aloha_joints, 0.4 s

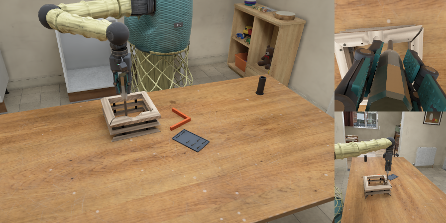R joints 96 76 87 103 -88 -91 54, 681 -533 254, 2 2 -100, -47 -88 -3, 31. Torso joints 663. Base. Camera 1705 -862 816, -74 39 -54, 46 89 1
[1.671, 1.327, 1.520, 1.789, -1.531, -1.582, 0.947, 0.28, 0.663, 0.000, 0.000, 0.000]

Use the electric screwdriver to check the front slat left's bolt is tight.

[1.694, 1.323, 1.508, 1.782, -1.517, -1.593, 0.734, 0.00, 0.655, 0.000, 0.000, 0.000]
